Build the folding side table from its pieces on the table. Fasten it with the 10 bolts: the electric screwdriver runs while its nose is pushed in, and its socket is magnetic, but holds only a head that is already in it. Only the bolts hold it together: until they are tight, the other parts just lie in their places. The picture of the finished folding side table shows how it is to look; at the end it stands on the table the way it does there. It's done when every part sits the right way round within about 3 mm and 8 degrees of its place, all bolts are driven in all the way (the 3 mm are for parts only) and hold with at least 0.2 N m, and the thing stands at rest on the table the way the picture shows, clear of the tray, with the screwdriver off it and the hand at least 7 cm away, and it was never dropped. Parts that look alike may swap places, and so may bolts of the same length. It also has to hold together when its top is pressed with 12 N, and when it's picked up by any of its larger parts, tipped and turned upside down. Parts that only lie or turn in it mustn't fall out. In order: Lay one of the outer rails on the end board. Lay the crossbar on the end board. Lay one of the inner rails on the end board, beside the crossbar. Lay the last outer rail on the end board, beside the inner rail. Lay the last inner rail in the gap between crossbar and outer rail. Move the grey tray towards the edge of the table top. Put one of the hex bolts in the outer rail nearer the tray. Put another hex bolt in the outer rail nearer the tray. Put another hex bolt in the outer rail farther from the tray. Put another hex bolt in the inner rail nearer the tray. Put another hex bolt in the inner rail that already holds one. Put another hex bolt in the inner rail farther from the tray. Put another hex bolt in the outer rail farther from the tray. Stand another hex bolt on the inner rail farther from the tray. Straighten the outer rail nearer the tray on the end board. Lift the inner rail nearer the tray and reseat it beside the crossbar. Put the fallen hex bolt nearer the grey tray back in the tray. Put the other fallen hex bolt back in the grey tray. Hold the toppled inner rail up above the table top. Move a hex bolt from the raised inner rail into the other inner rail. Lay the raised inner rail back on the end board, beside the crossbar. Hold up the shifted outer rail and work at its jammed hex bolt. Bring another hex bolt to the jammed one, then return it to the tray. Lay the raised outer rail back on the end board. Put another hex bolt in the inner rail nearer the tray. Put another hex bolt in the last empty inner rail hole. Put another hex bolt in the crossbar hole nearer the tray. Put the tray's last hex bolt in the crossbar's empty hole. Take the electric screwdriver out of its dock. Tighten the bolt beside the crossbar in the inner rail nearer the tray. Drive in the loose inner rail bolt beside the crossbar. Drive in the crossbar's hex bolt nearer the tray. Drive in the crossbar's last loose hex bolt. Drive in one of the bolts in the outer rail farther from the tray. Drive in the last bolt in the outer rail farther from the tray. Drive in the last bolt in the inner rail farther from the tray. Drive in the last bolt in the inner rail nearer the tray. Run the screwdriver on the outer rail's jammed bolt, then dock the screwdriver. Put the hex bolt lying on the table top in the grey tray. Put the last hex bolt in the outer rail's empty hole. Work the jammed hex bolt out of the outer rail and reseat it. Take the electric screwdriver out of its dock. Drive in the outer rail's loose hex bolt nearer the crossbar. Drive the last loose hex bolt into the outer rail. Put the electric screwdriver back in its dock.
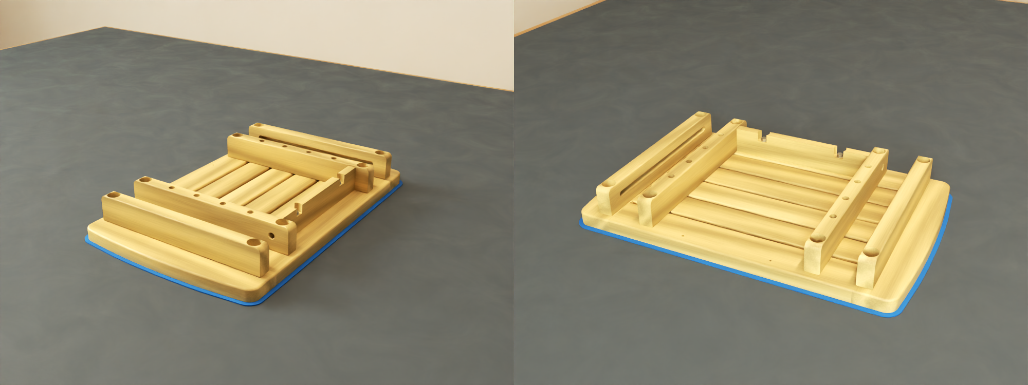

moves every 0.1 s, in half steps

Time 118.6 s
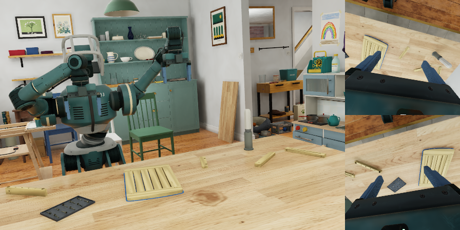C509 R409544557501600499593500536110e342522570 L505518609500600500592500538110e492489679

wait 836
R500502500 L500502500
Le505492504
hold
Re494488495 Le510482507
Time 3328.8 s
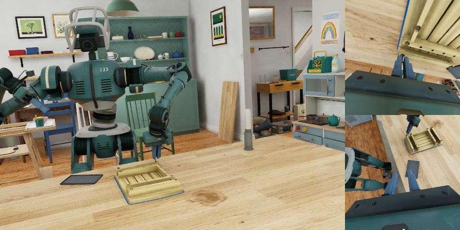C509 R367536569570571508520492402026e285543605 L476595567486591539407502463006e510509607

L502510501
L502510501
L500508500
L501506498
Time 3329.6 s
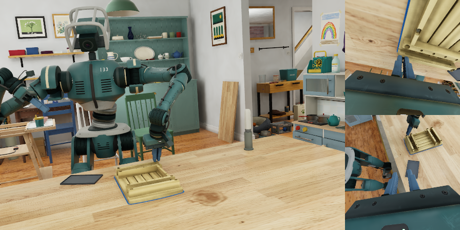C509 R367536569570571508520492402026e285543605 L476597568486591539407502463006e510511607

hold
L501502498
hold
L500502500
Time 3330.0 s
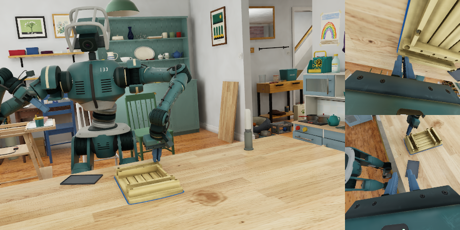C509 R367536569570571508520492402026e285543605 L476597567486591539407502463006e510511607

L499502502
L499504502
L500504500
hold
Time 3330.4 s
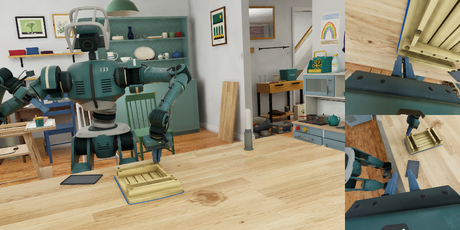C509 R367536569570571508520492402026e285543605 L476598568486591539407502463006e510511606

hold
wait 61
L500500500500500500514
L500500500500500500504
hold
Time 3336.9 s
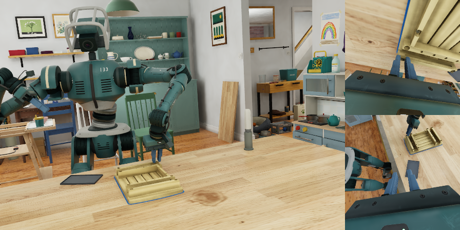C509 R367536569570571508520492402026e285543605 L476598568486591539407502463010e510511606

hold
hold
hold
hold
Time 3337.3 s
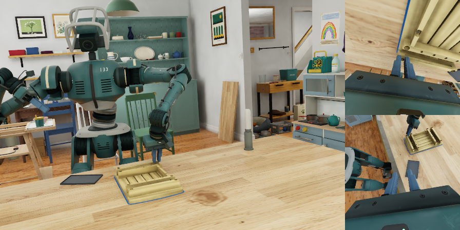C509 R367536569570571508520492402026e285543605 L476598568486591539407502463010e510511606

hold
hold
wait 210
R500500500500500500487
R506502499497498500500 L500492500e498490499
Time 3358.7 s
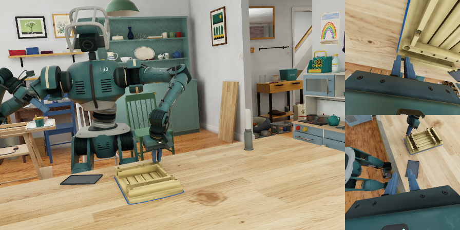C509 R367536569570571508520492402021e285543605 L476598568486591539407502463010e510511606

R510506497495496504500e510504493 L500480500
R518510496492492504500 L500472500
R524512495491490506500 L502472501500498500516e505484506
R528512493488488506500e521502476 L503478500501494498500
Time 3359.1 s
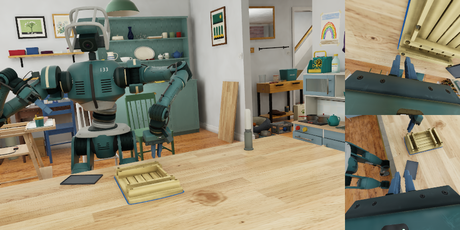C509 R371538568567574508526487404013e289545602 L476593568486591539408502462018e511508607

R526516495487488508500 L502490501502486497500
R526514495487488508500 L500494500502478494500
R528516496488486506500 L502494501502470491500
R529516495488486506500 L503490500502464491500
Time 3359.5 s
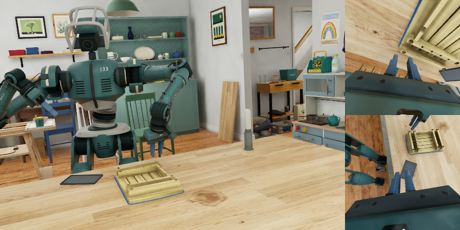C509 R377542567562578507537479409013e293545598 L477591568483591537417507445026e511506608

R528516493487486508500 L503490500502462491500
R526514495488486506500 L500490500502464491500
R525514497490486507500 L500490500502464491500e515504516
R525516497490486507500 L500490500502462491500
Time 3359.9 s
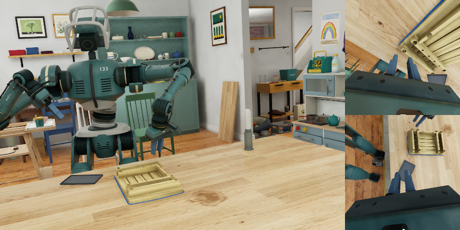C509 R383545566557582507547474416013e299545593 L477588568479592533436513425026e514506612

R528516496490486507500 L502490501504462491500
R528516496490486507500 L500490500504462491500
R526518495490486507500 L500490500505462494500
R526518495488486506500 L503490500505462494500
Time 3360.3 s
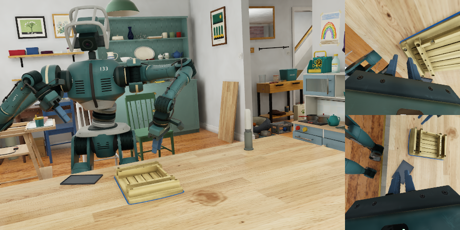C509 R389549565552585506558470424013e304545589 L477586568476592530461519410026e516505614

R526516495490486507500 L503488500505462494500
R526516495490486507500 L500488500505464494500
R528516493490486507500 L500490500505464494500e507486510
R526516495491484506500e529502485 L499490502505462494500
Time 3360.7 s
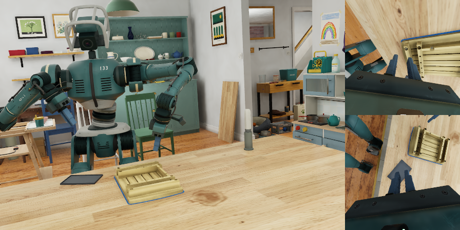C509 R394552564547588505567468433013e310545586 L477584568473593526488523403026e518503617

R526516495491484506500 L500490500505462494500e508492513
R526518495491484508500 L500492500506462495500
R526514495491484508500 L498488499505462496500e511502516
R525518497492484507500 L499490502507462498500
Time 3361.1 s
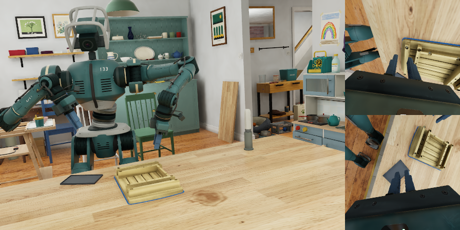C509 R400556563541591505576468444013e317545583 L477582568469593521517527405026e520503620

R526518495492484507500 L499490502508462496500
R528518493492484507500 L496488499508462496500
R526518495492484507500 L497490500508464496500
R525516494492484507500 L497490500508464499500
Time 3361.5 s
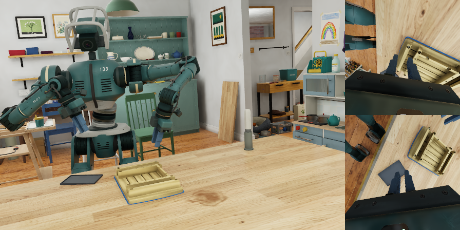C509 R406560562536593504584470456013e323544581 L477580568466592518543532416026e522502623

R526516492492484507500 L496490499508462499500
R525518494492484507500 L493490500508462499500e504490508
R525518497492484507500 L493492500508462499500
R526516495492484507500 L492494501508464499500
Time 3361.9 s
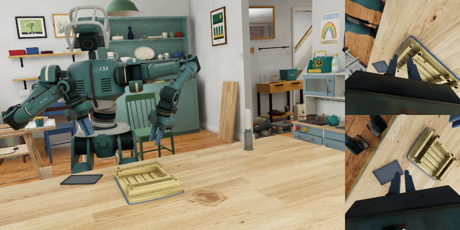C509 R411564561530595503591472468013e329543579 L475578568463592513565536434026e523501625

R526518495494484508500 L490496500510464497500
R525518497494484508500 L488498499511462498500e506510509
R524518495494484508500 L488500499510462500500
R524518495494484508500 L490504500510462500500
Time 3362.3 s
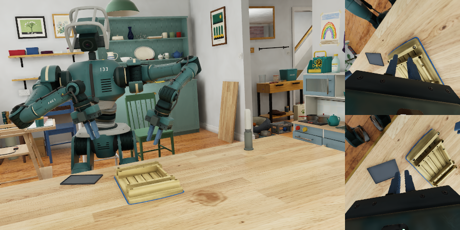C509 R417567560524597502595477480013e336542577 L473577568460591509581540457026e524502627

R525518497495482506500 L490504500510464500500
R525518494495482506500 L490506500510464503500
R525518494495484506500 L491506498510464503500
R525520494494484508500 L491508498512462501500
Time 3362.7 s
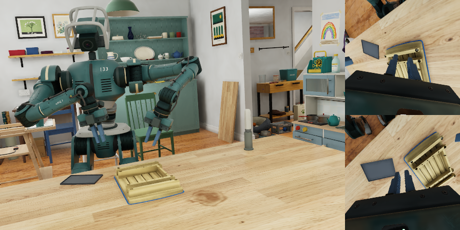C509 R422572559519598502598481494013e342540576 L471579568457590505589543484026e524503628

R522520494496482509500 L491508498513462502500
R522520494497482508500 L491508498512464504500
R524520495497484508500 L493508500512464504500
R521520496497484508500 L493508500513464502500
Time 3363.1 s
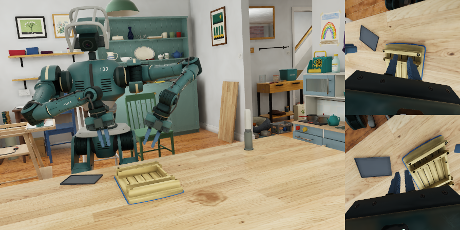C509 R427576557512599501599488507013e350539576 L469581567454589501588545514026e525503629

R521520496497482508500 L494508498513464502500
R522522494497482508500 L494508498512464504500
R522524494497482508500 L495508496514464505500
R521524496497482508500 L494510498514464505500
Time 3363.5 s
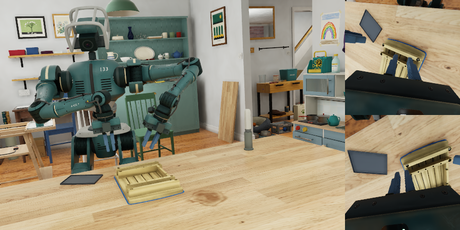C509 R432581556506600500598494521013e357537577 L468582567452588497579545541026e525504629

R520524497498484506500 L492510497514466505500
R518526499498484506500 L494508498514466505500
R517526498498486506500 L494508498514466505500e504514508
R512526497498490506500e522498507 L494510498515464506500
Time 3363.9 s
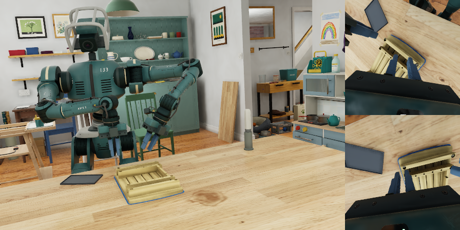C509 R436587556501600499595499532013e363537578 L466585567449586493563542565026e526506630

R508522499499494504500 L497510498515464506500e504510505
R504518501 L495508496515466506500
R502516501 L496512499515466506500
L497508498514466508500
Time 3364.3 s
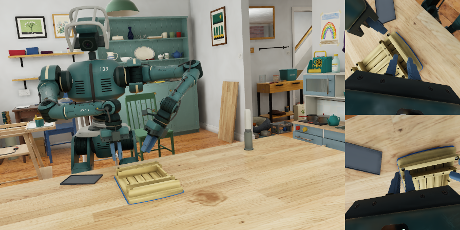C509 R437590556500600499594500533013e366537579 L466587566447584490542536583026e526507630

L496508499516466509500
L496510499516466509500
R500500500 L496510499516466509500
L496508499517466508500e502510507
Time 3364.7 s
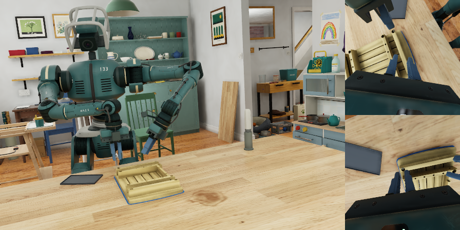C509 R437590556500600499594500533013e366537579 L465589566445582485516528595026e526508632

Re498500499 L495508496518466509500
L497508498517468511500
L497508498516468512500
L498514499517468511500
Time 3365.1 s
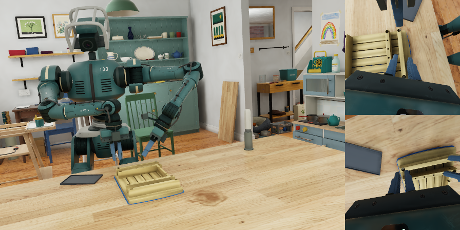C509 R437590556500600499594500533013e366537579 L464591565442580482490515598026e527509632

L498510496517468511500
L495508496517470511500
L497508498516474509500e502512504
L498510499510480507500
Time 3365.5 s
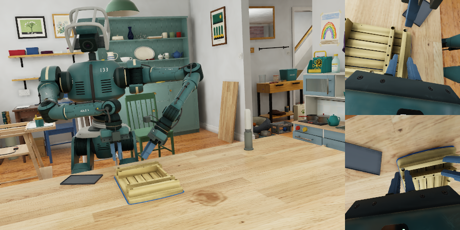C509 R437590556500600499594500533013e366538579 L463593565441578479469502595026e527511632

L498510499506486505500
hold
L497504500
hold
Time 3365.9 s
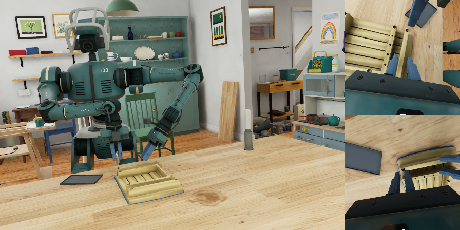C509 R437590556500600499594500533013e366538579 L463594565440577478465500594026e527512632

hold
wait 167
L500504500
L497508498
L494510498502500501500
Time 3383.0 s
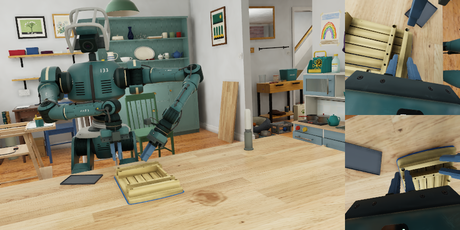C509 R437590556500600499594500533013e366538579 L463595565440577478465500594026e526512631

L494510498
L496510499e498512496
L496510499
L496510499
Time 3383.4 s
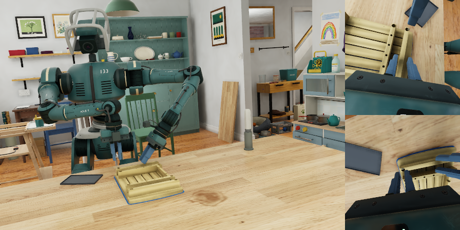C509 R437590556500600499594500533013e366539579 L461597564440577478465499594026e526514630

L495510496
L495512496
L494510498
L494508498
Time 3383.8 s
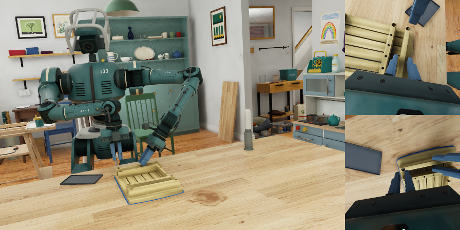C509 R437590556500600499594500533013e366539579 L460599564440577478465499594026e525515629

L496510499
L497510498
L495510496
L494510498
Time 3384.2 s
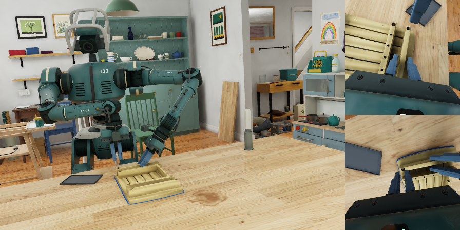C509 R437590556500600499594500533013e366539579 L459601563440577478465499594026e524516627

L493510500
L496508499
hold
L500502500
